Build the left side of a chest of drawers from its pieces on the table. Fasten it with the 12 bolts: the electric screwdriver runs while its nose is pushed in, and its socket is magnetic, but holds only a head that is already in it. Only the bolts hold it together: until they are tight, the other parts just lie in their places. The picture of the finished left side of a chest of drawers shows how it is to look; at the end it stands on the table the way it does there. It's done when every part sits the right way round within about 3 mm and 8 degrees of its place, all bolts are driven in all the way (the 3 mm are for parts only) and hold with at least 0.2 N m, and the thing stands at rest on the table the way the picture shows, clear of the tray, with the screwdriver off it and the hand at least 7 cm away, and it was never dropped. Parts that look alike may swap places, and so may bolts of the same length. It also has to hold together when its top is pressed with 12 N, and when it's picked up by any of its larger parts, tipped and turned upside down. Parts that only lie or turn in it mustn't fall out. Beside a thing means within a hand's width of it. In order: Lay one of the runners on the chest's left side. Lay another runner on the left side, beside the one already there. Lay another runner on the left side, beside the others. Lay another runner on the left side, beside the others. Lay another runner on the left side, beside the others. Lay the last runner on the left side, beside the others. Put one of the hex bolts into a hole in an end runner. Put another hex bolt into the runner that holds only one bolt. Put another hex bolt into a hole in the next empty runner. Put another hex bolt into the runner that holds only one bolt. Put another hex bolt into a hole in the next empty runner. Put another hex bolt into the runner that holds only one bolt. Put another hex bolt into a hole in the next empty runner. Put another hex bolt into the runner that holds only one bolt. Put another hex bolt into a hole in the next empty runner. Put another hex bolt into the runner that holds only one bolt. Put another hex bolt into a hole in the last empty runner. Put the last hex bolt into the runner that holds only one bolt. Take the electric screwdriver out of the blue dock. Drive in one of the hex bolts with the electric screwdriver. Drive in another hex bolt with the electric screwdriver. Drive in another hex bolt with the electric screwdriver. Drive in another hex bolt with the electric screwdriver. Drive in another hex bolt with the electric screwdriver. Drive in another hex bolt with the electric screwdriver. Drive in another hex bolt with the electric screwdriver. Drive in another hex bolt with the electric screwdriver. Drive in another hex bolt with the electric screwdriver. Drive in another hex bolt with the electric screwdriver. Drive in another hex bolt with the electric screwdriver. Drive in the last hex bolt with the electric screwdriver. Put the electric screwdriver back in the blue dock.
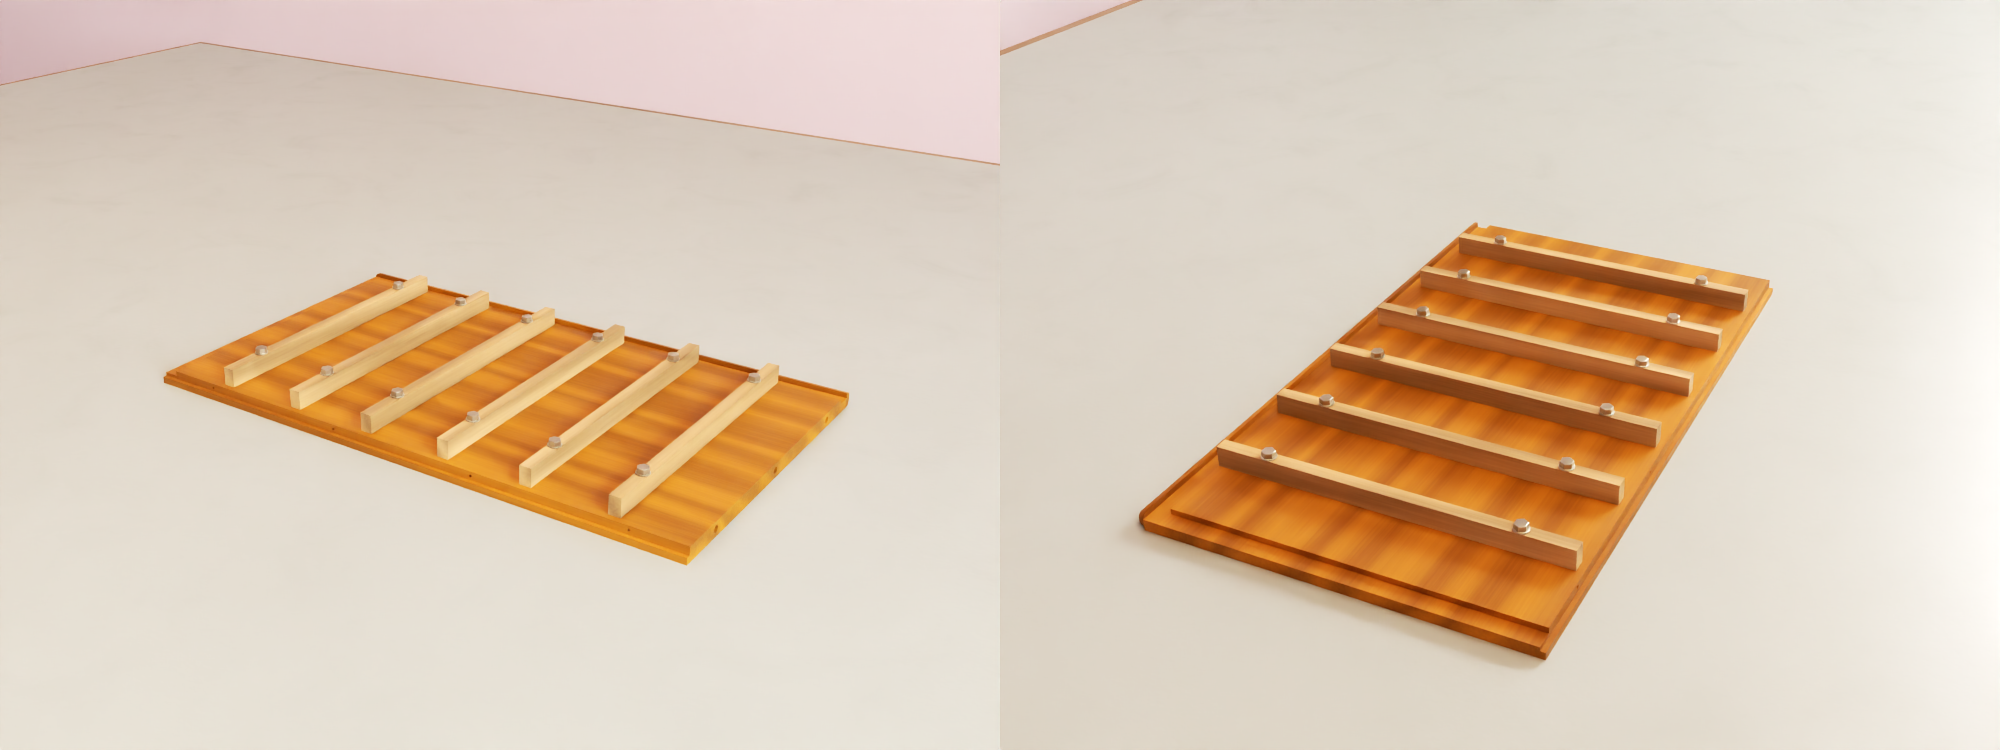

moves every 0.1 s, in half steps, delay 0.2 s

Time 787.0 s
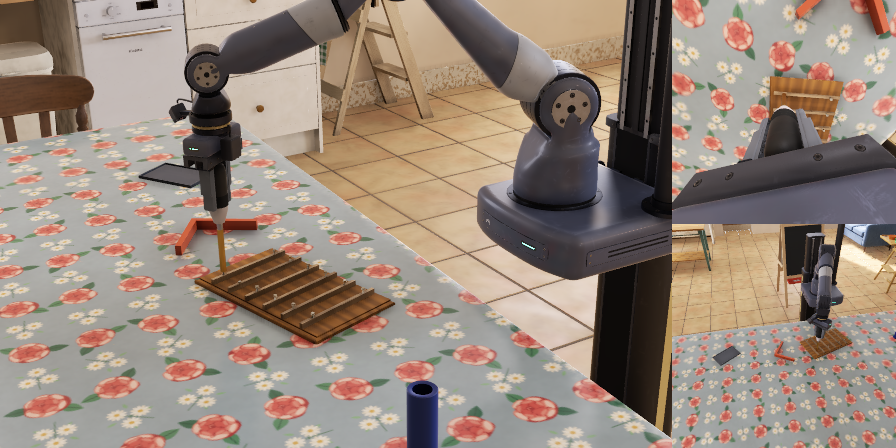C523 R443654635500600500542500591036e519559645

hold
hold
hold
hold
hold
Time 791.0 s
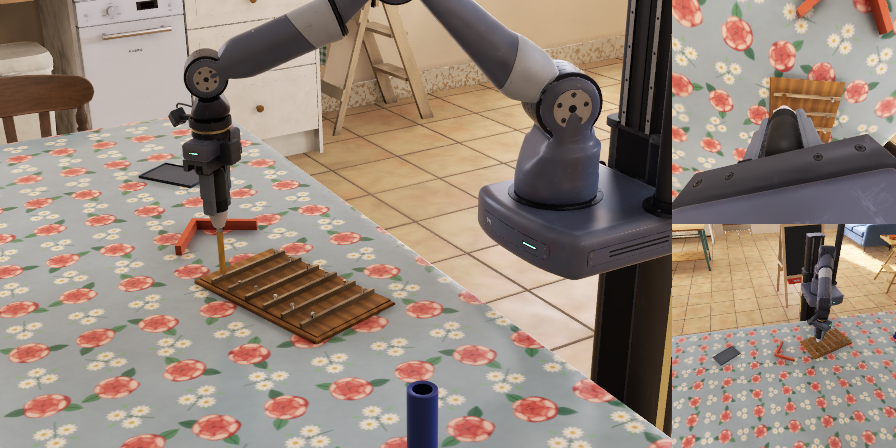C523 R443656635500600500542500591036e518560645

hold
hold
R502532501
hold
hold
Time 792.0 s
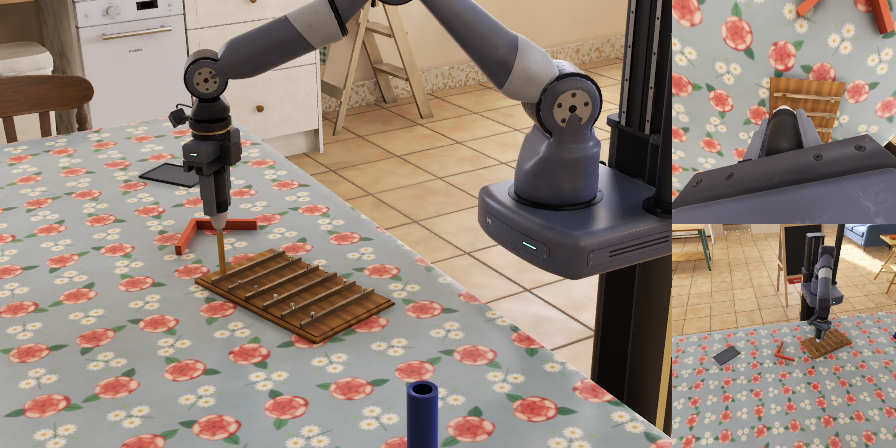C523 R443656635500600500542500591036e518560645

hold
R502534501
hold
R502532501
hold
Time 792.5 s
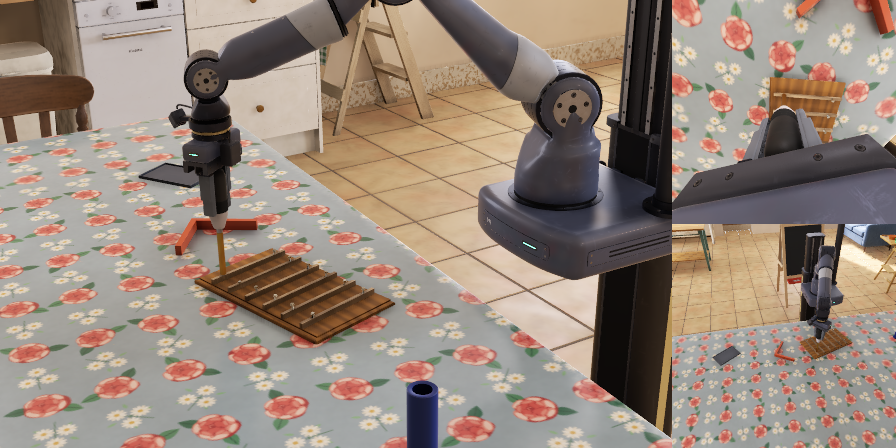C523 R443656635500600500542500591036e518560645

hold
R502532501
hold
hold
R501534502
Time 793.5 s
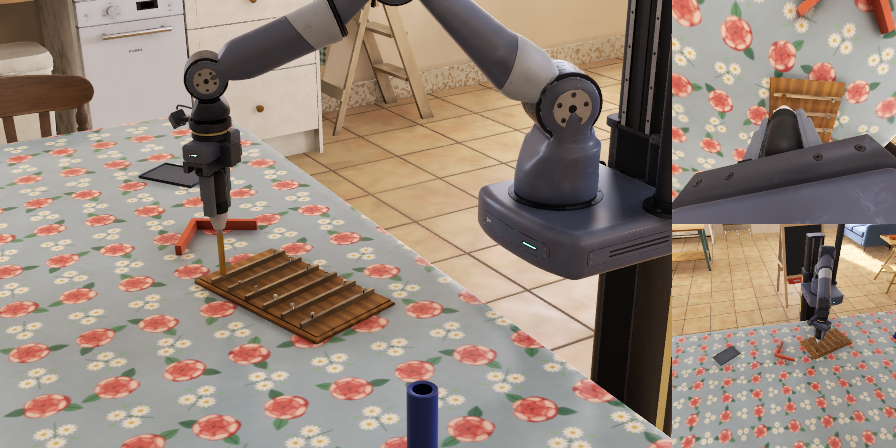C523 R443657635500600500542500591036e518561645

hold
hold
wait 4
R502528501
R502518501
R502512501
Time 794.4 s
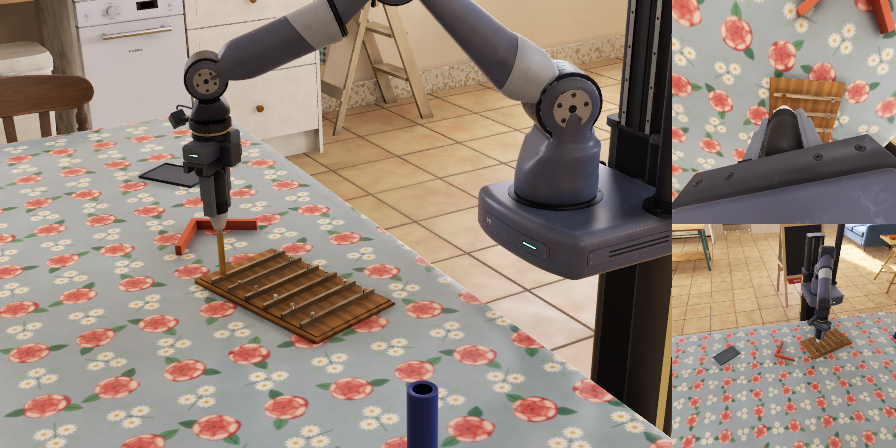C523 R443657635500600500542500591036e518561645

hold
hold
hold
hold
hold
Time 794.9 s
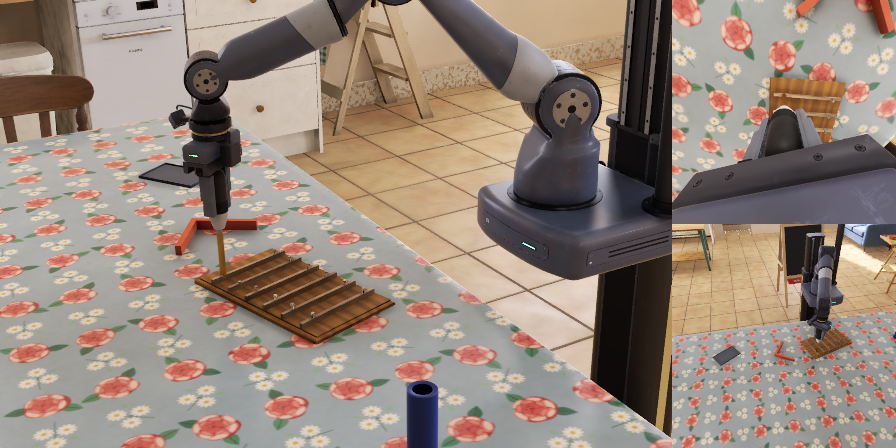C523 R443657635500600500542500591036e518560645

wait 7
R503510503
R503506505498500501500
R506506510493500504500
R509506515488500505500
R510506517486500507500
R509508519483500508500
R511508520483500508500
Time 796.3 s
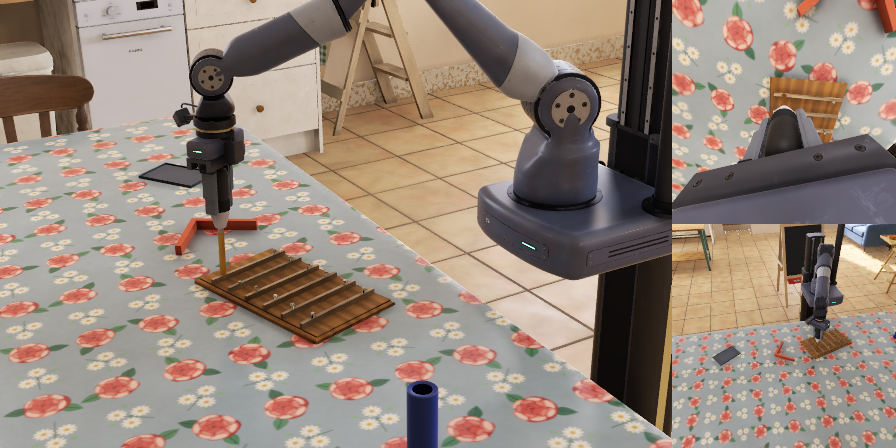C523 R444656637497600494542506590036e520558647

R511508521483502508500
R511510520484502506500
R509512519484500506500
R511512520486500507500
R511512520486500507500
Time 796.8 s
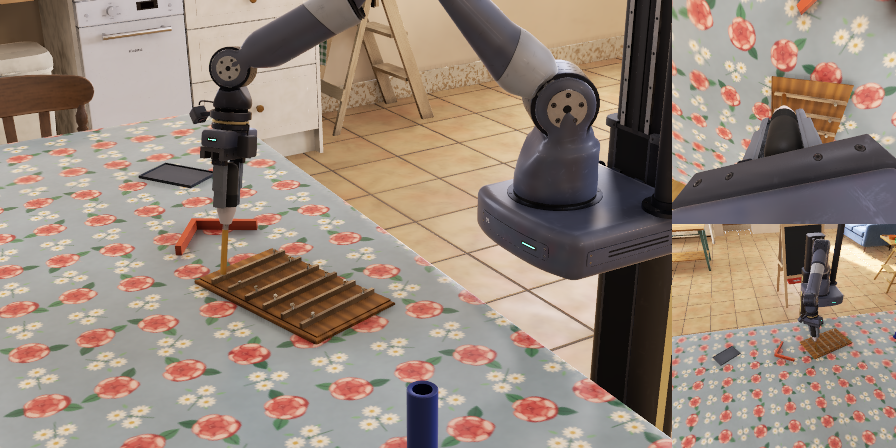C523 R447657643488596475541527587036e524554656

R511512520486500507500
R509514519486500507500
R509512515491500504500
R506508510496500501500
R505500505500500500500
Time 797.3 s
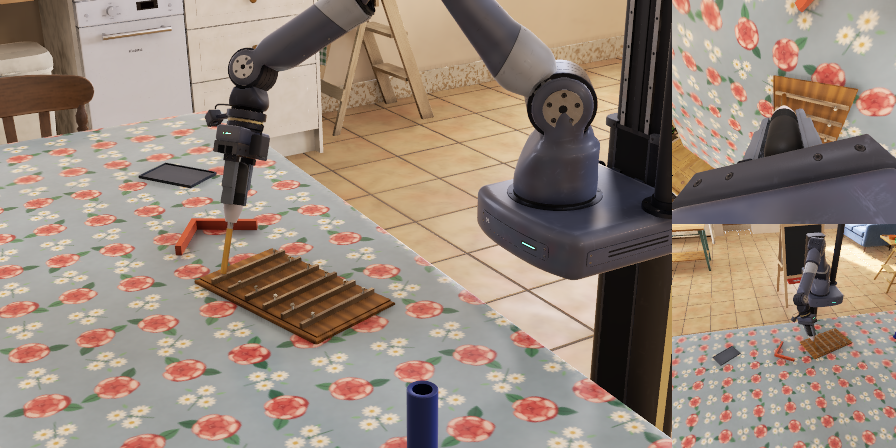C523 R449659647481590461538543582036e525553662

R505490503
R511482490509502496500
R515472473514502493500
R519472451521504491500
R523476438526506488500
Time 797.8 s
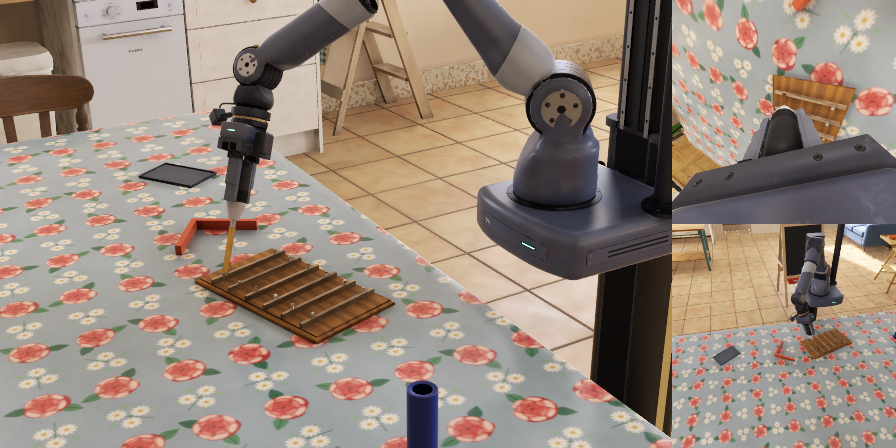C523 R450657648482590460539544581036e526552662

R525478428528506487500
R525480428529506485500
R525484430526506486500
R522488431526506486500
R518492449521506489500
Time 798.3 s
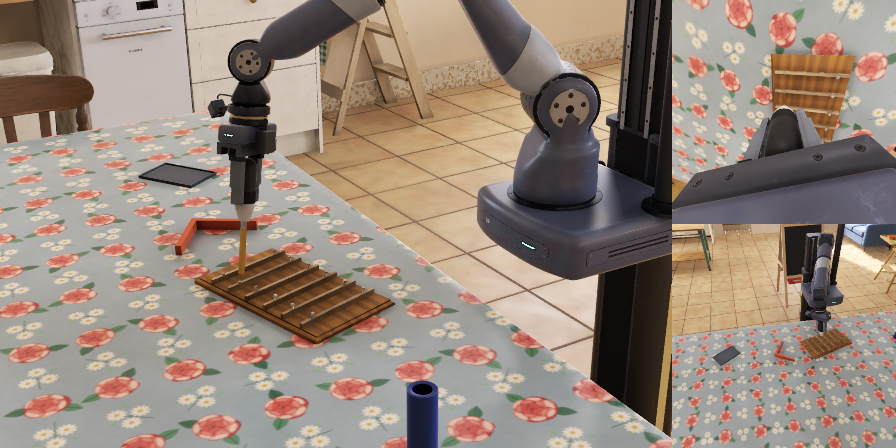C523 R456651631491598484547518587036e531547647

R510498470512504493500
R506500487
R503498497500500500500
hold
hold
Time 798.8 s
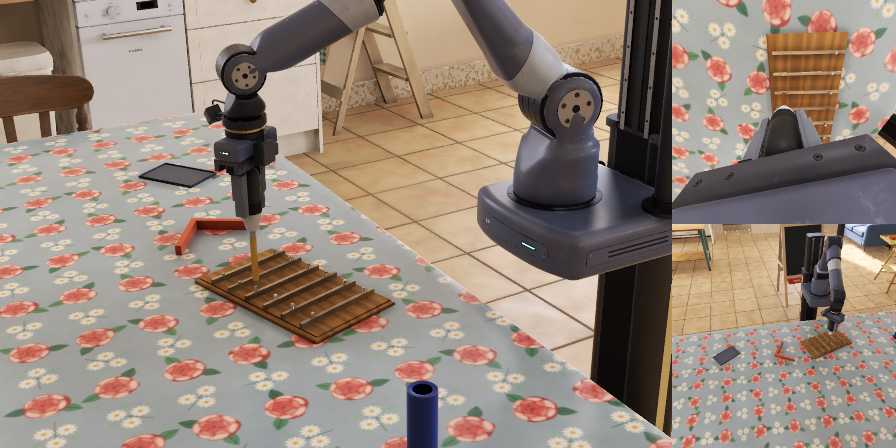C523 R459651619500600500551500586036e530549638

hold
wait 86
R501500502
R502504501
R502506501
R502504501
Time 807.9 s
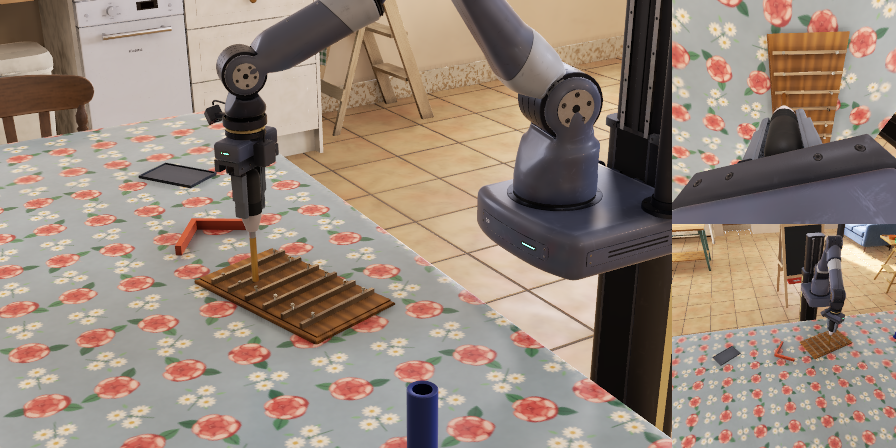C523 R459651619499600500551500586036e530549638

R502502501
R502502501
hold
R501500502
hold
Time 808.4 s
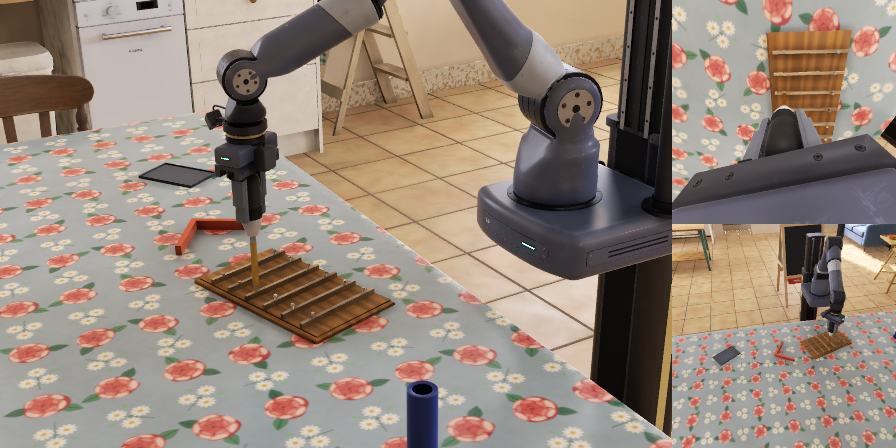C523 R459653619499600500551500586036e529550637

R502500501
R502500501
hold
R501498502
R503498503
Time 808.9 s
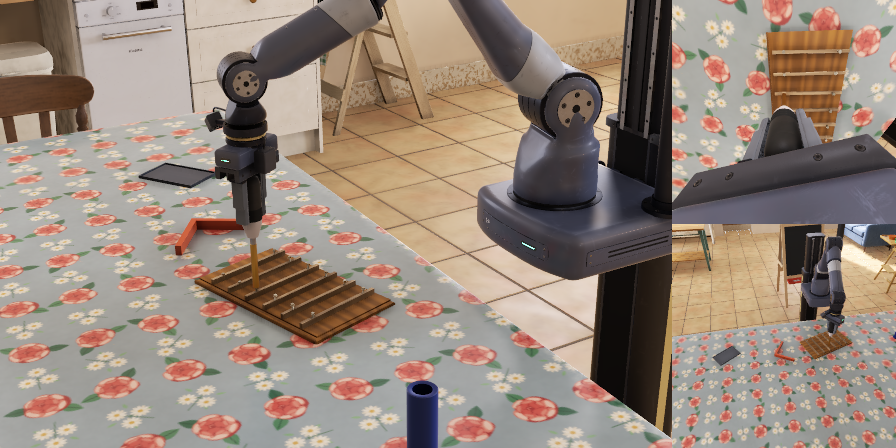C523 R459654619499600500551500586036e529550637

R503500503
hold
hold
hold
hold
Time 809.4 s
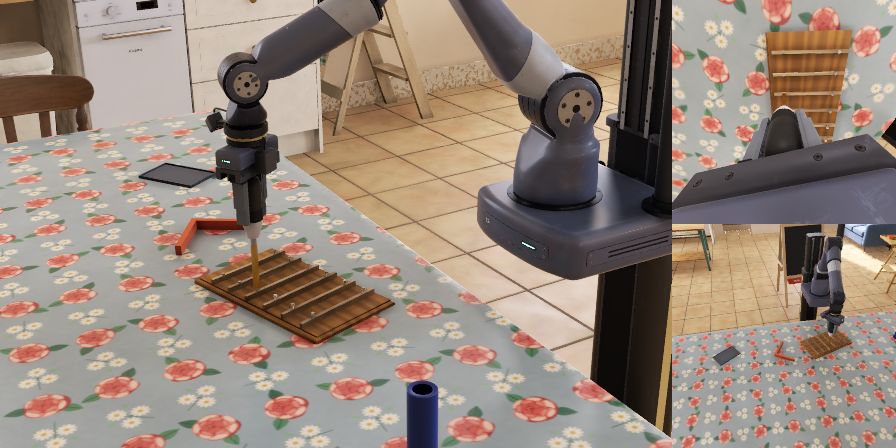C523 R459654619499600500551500586036e529550637

hold
hold
hold
hold
hold
hold
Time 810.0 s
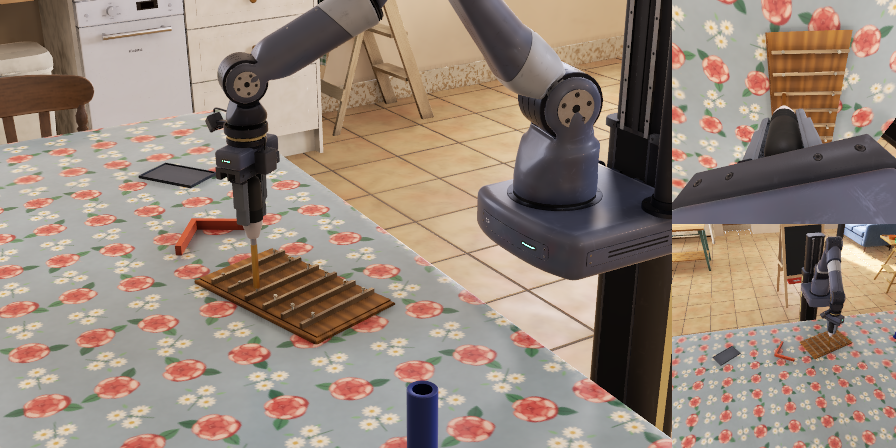C523 R459654619499600500551500586036e529550637

R502502501
R502506501
R502508501
R501508502
R501508502
R502508501
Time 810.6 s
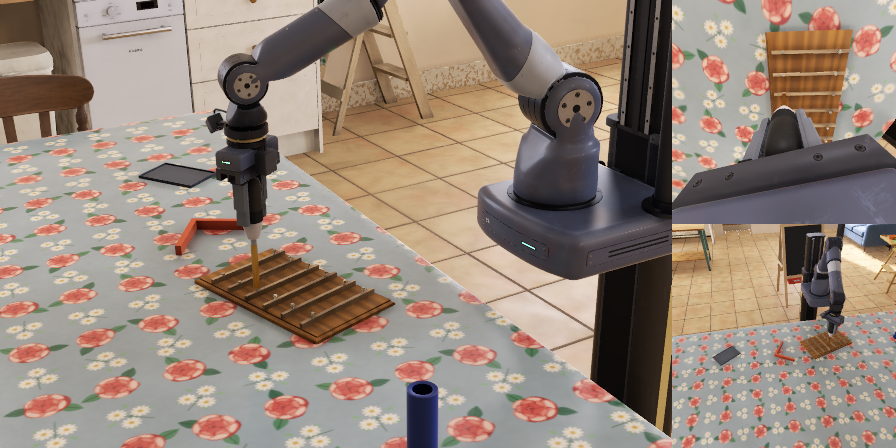C523 R459654619499600500551500586036e529551637

R502510501
hold
hold
R502510501
hold
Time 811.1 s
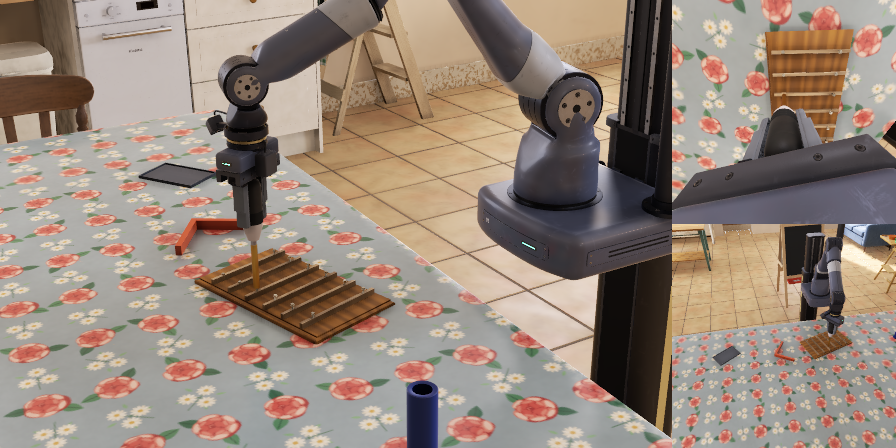C523 R459655619499600500551500586036e528551637

hold
R501510502
hold
hold
R502510501
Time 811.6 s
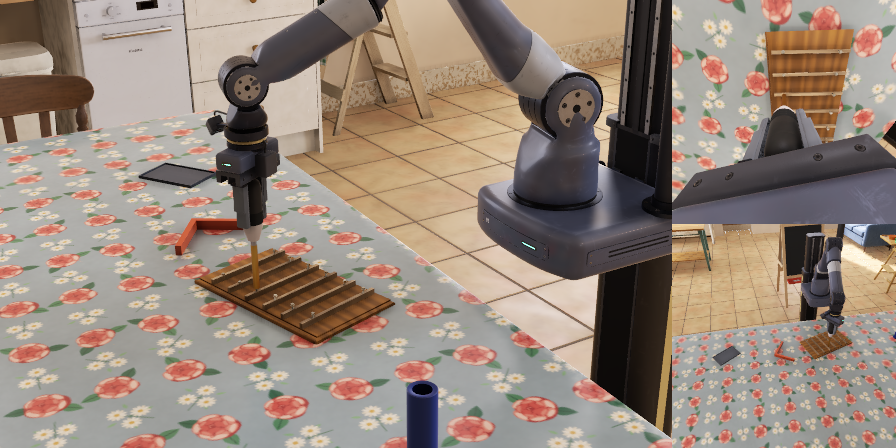C523 R459655619499600500551500586036e528551637

hold
hold
hold
hold
R502512501
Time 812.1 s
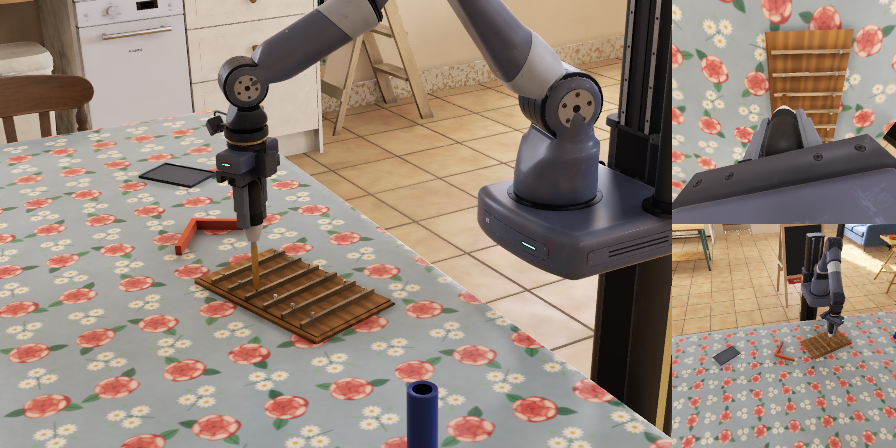C523 R459655619499600500551500586036e528551637

R502516501
R502522501
R502526501
hold
R502528501
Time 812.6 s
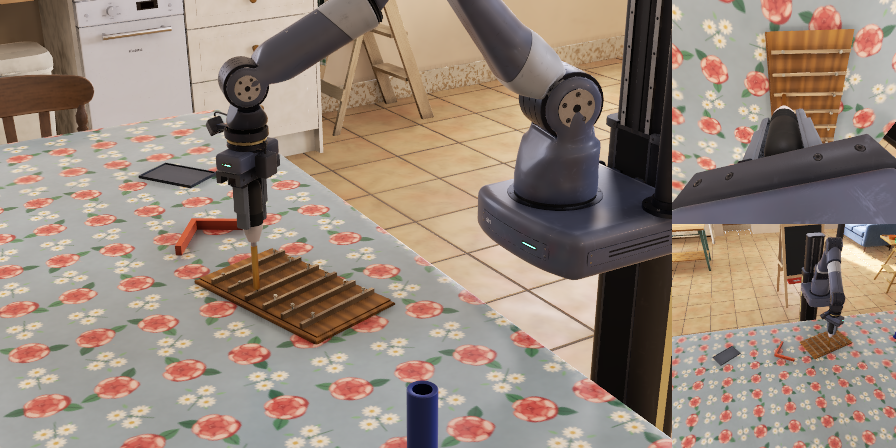C523 R459656619499600500551500586036e528551637

hold
R501530502
hold
hold
hold
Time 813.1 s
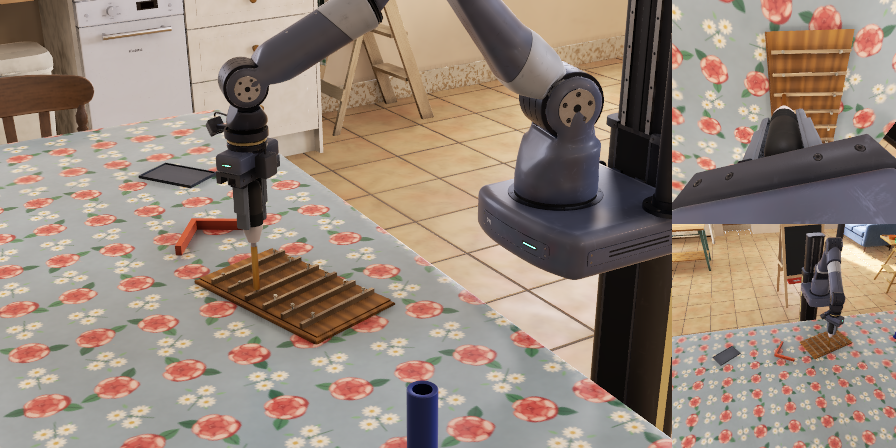C523 R459656619499600500551500586036e528551637

hold
hold
R502530501
hold
hold
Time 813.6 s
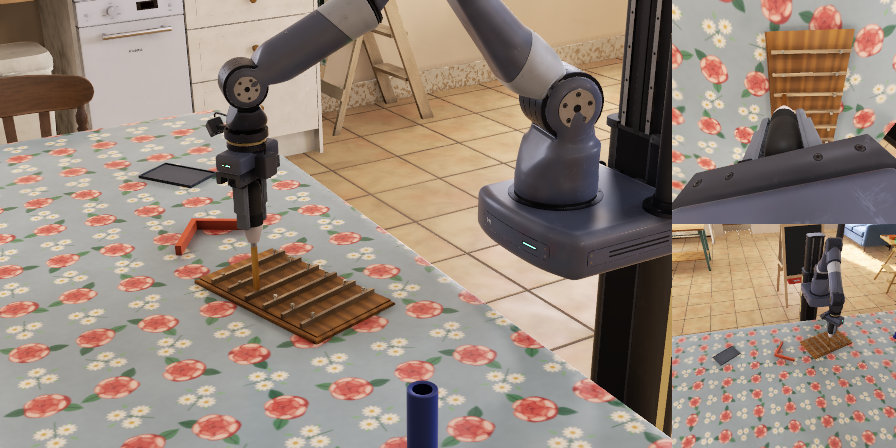C523 R459656619499600500551500586036e528552637

hold
hold
hold
R502530501
hold
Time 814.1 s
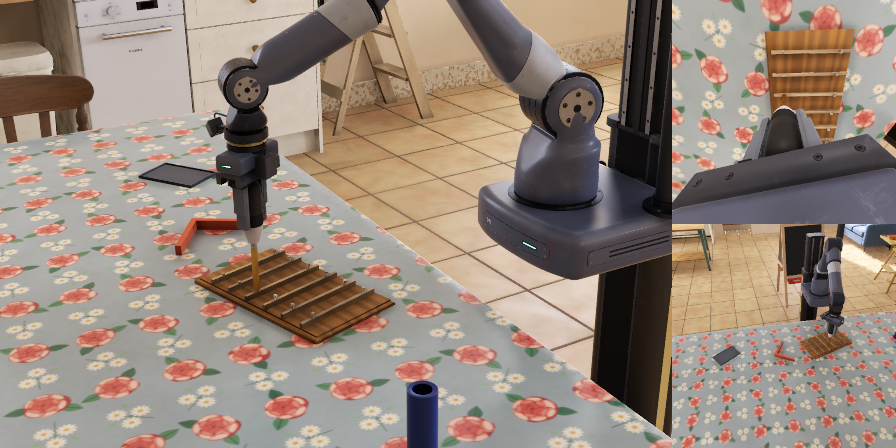C523 R459656619499600500551500586036e528552637

hold
hold
R502530501
hold
hold
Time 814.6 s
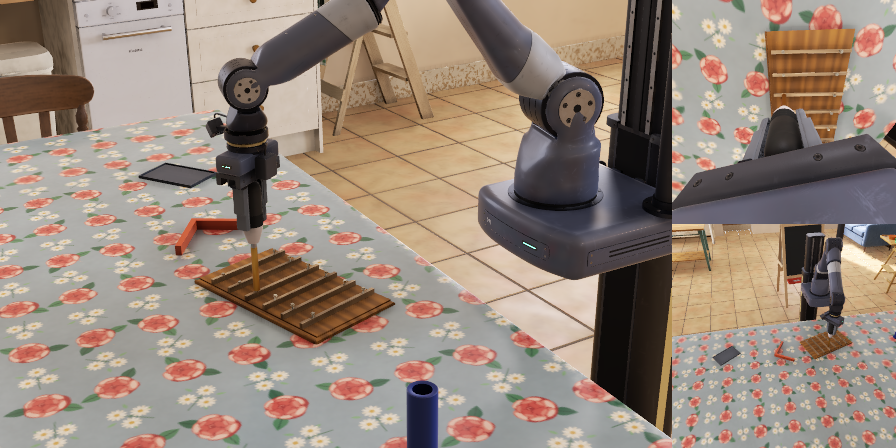C523 R459656619499600500551500586036e528552637

R502530501
hold
hold
R501530502
hold
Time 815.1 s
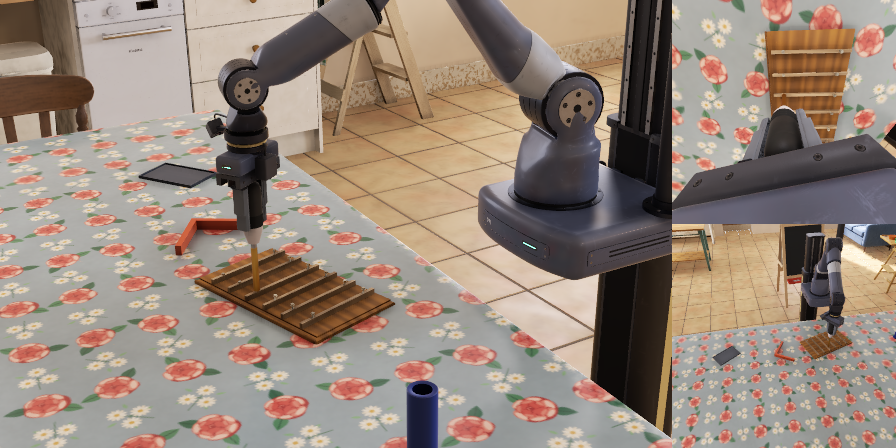C523 R459656619499600500551500586036e528552637

R502530501
hold
R502530501
hold
R502532501
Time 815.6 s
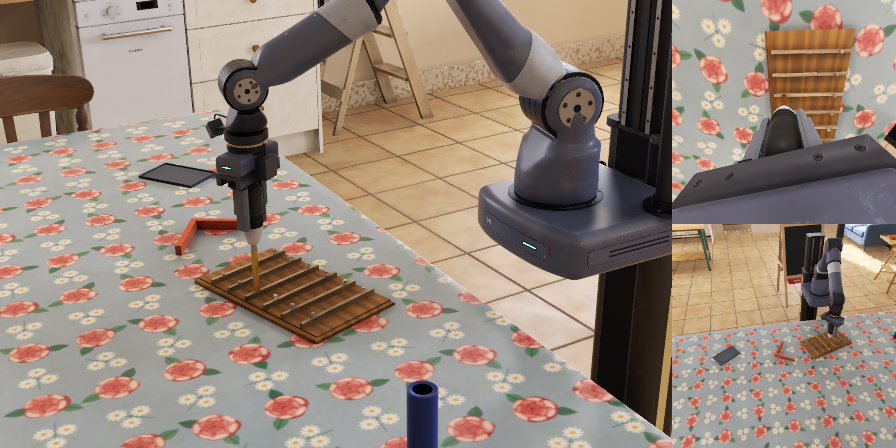C523 R459656619499600500551500586036e527552637

hold
hold
R501530502
hold
hold
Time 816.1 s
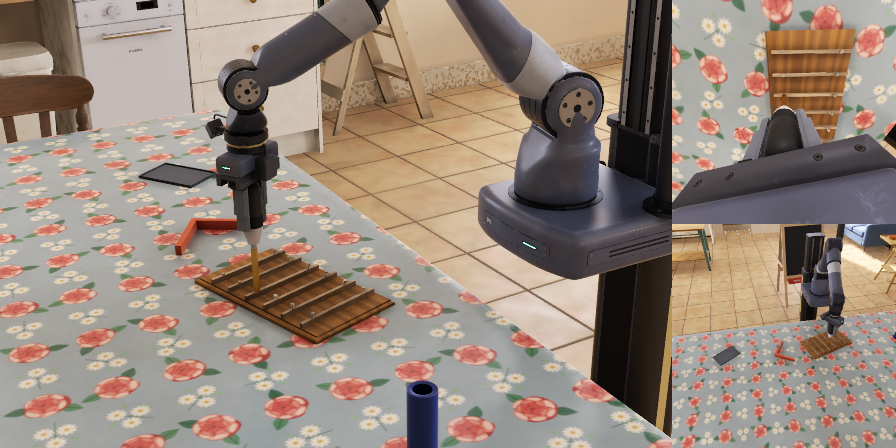C523 R459657619499600500551500586036e527552637

hold
hold
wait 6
R502522501
R502512501
R502510501
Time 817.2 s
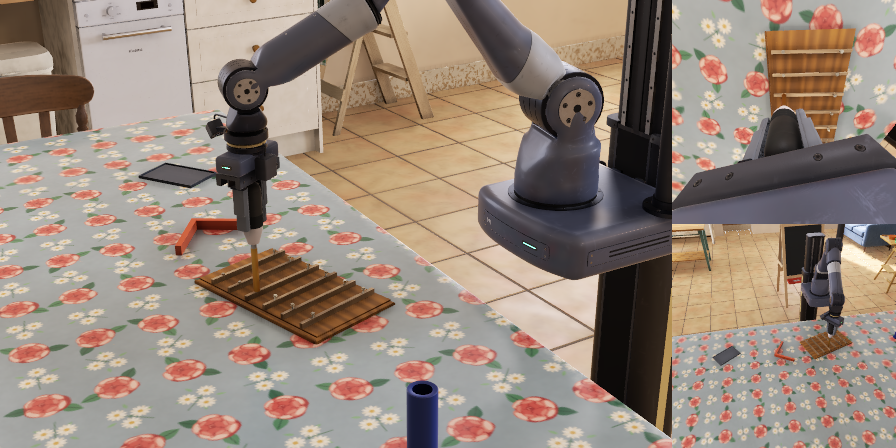C523 R459657619500600500551500586036e527552637

hold
hold
hold
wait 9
R503508503
R505506505495500503500
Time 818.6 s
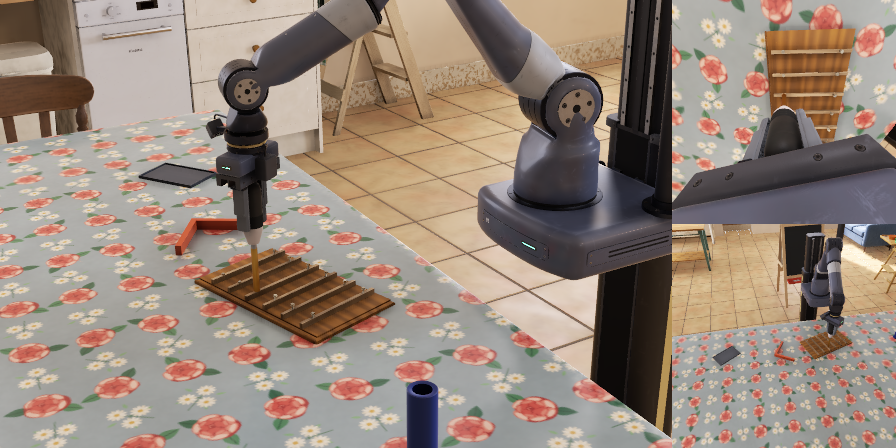C523 R459657619499600500551500586036e528552637

R509506513490500506500
R510506517486500507500
R511506520485500509500
R512508518485500509500
R513508520485500509500
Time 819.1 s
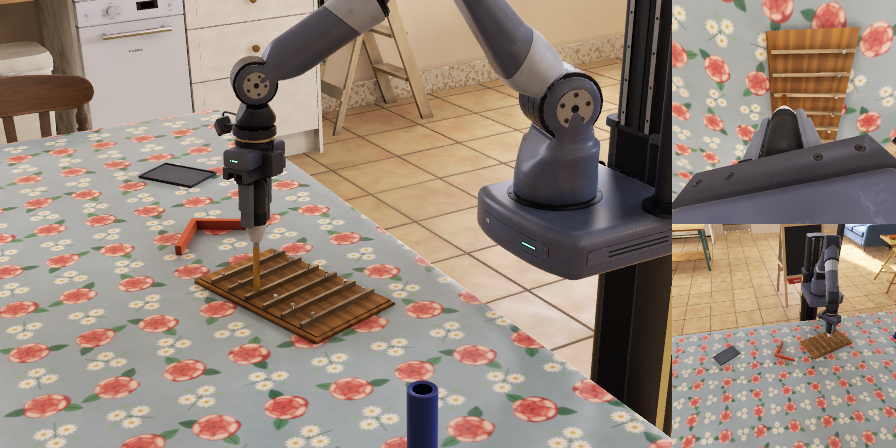C523 R461656622494599491550510586036e530549640

R511508520485500509500
R511510520486500507500
R512512518486500507500
R514512518485502509500
R514512518488502507500
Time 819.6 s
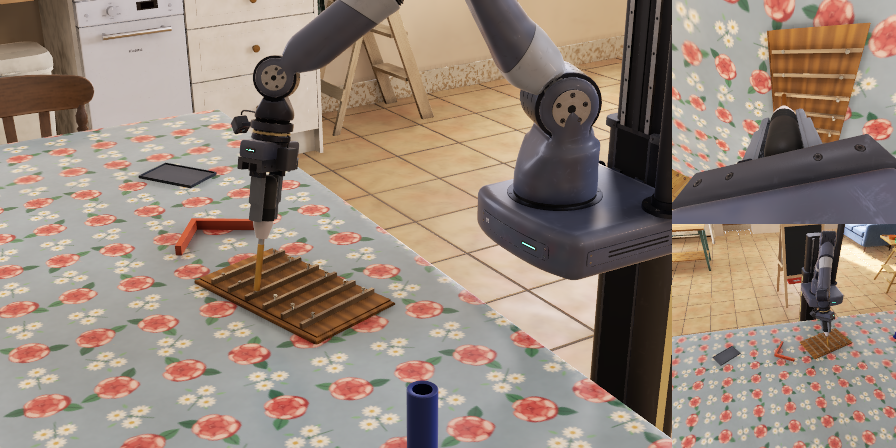C523 R463657626485596475548529583036e534545647

R512512518488500507500
R512514518488500505500
R509510513493500502500
R506508508498500501500
R507498506
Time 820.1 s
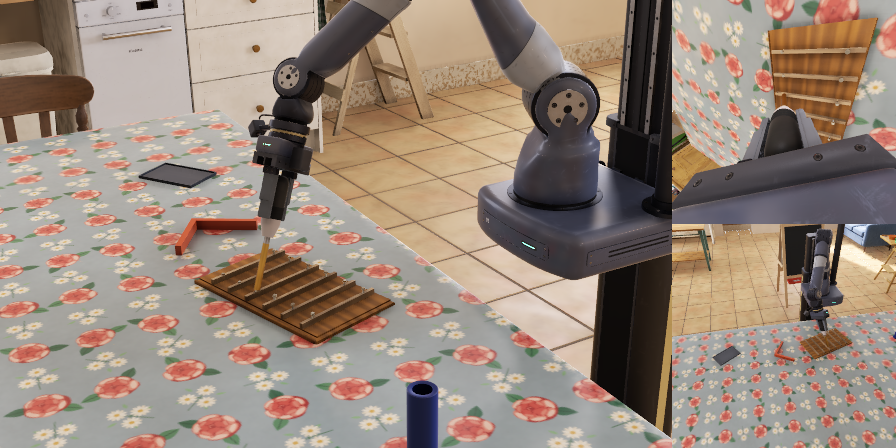C523 R466659631477589461545545577036e536543653

R505488503505500497500
R504478491510500494500
R504472476515500491500
R503474464522500487500
R502478453527502484500
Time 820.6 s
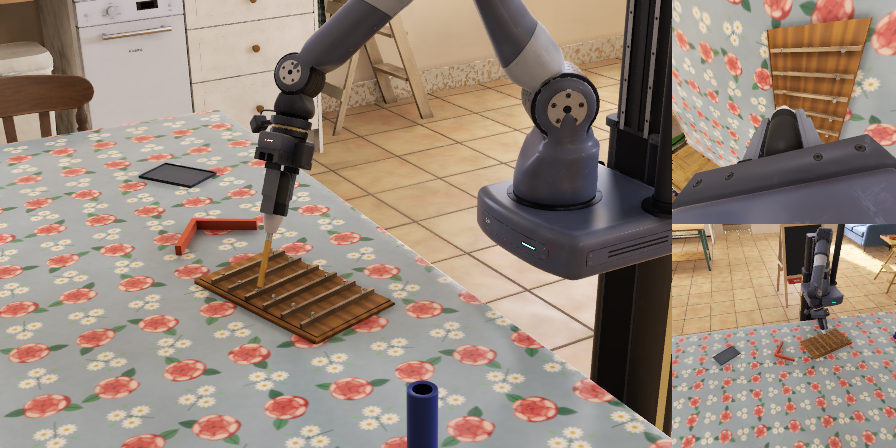C523 R467656630479591465546541578036e538542653

R501478449527502484500
R501482449527502484500
R501486451527502484500
R502488455524502486500
R502494469517500490500
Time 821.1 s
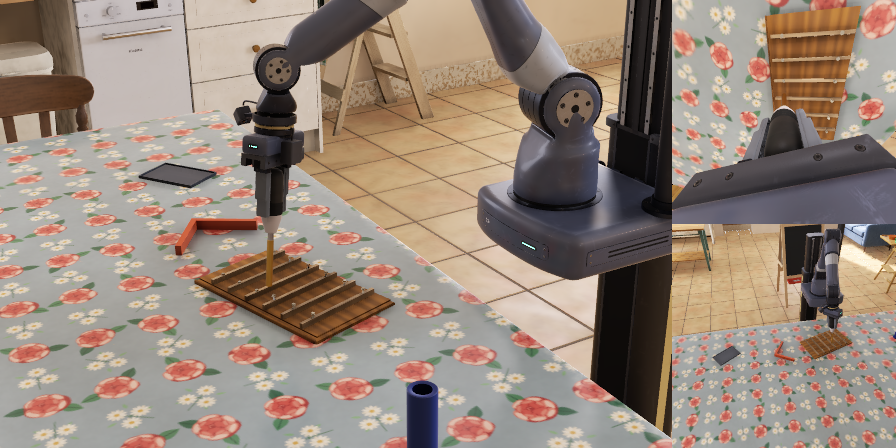C523 R467651617493599489551513585035e538542642

R502498484510500494500
R502500494
hold
hold
hold
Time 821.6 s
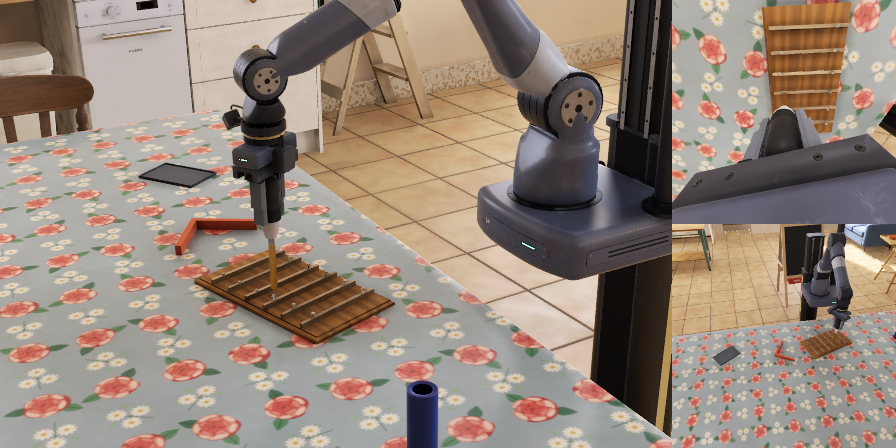C523 R467651611500600501552500585036e535547634

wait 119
R500500500
R500504500
R500506500
R499504502
R499502502
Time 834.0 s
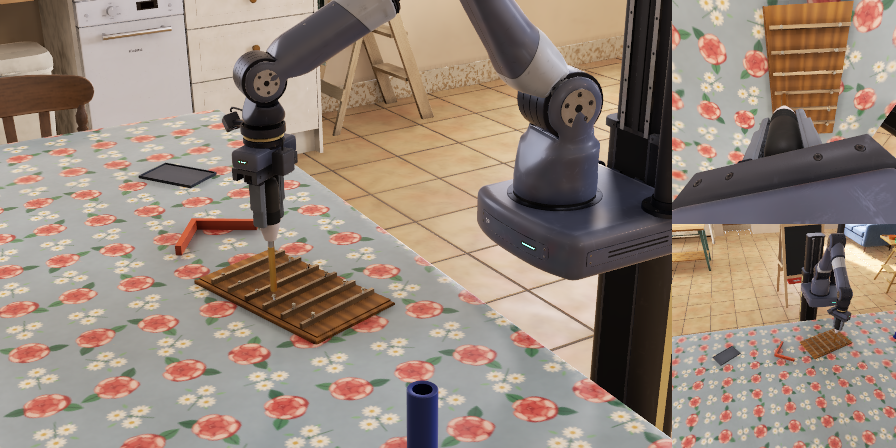C523 R467652611500600500552500585036e534547634

hold
R502498501
R502500501
hold
hold
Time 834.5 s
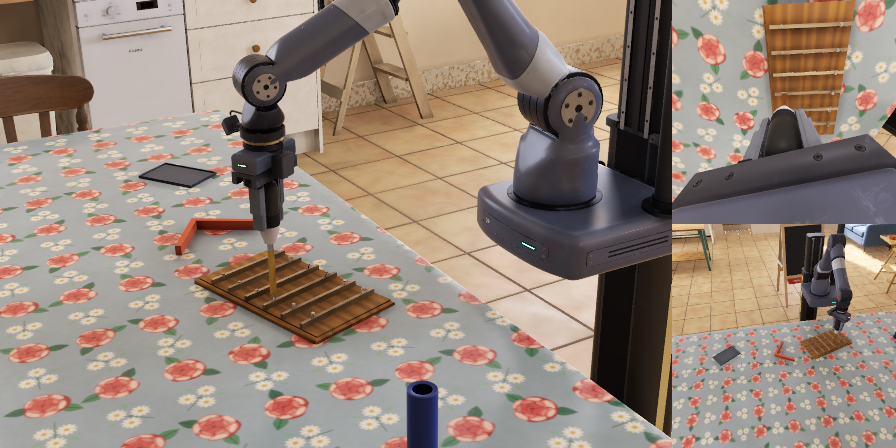C523 R467653611500600500552500585036e533548634

R501498502
R501500502
R503502503
hold
hold
R502498501
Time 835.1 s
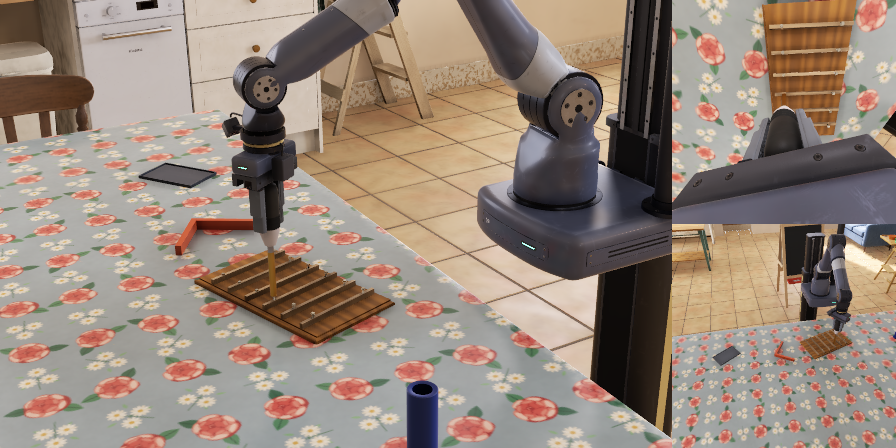C523 R467654611500600500552500585036e533548634

hold
hold
hold
hold
hold
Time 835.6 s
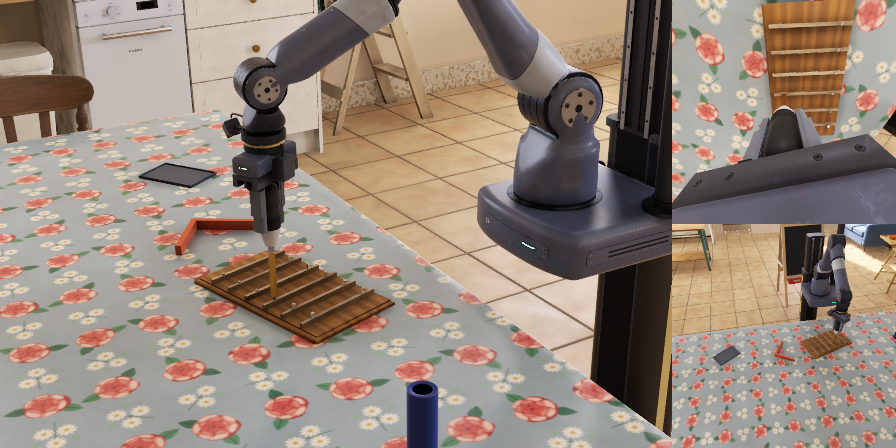C523 R467654611500600500552500585036e533548634

hold
hold
R502504501
R502508501
R501508502
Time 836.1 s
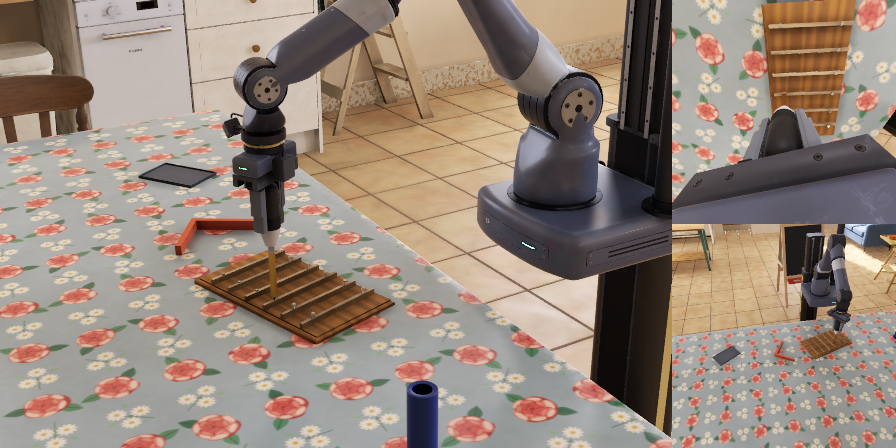C523 R467654611500600500552500585036e533548634

R501508502
R502508501
R502510501
hold
hold
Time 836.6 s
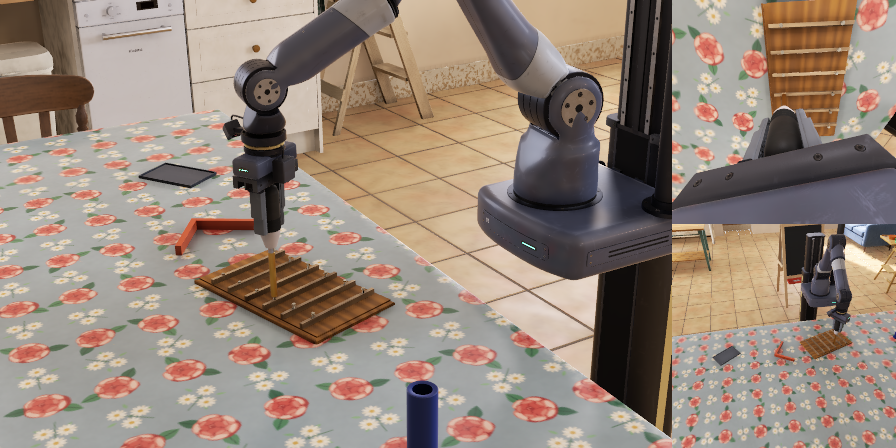C523 R467655611500600500552500585036e533548634

R501510502
hold
R502510501
R502510501
R502512501
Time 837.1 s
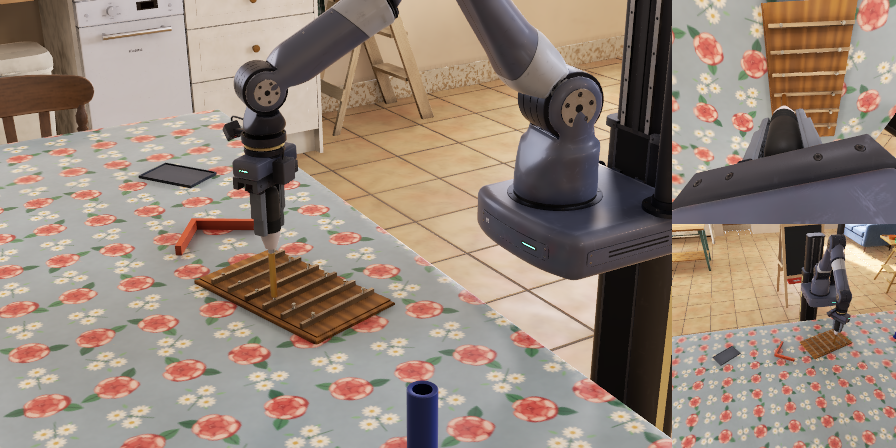C523 R467655611500600500552500585036e532548634

hold
hold
hold
hold
hold
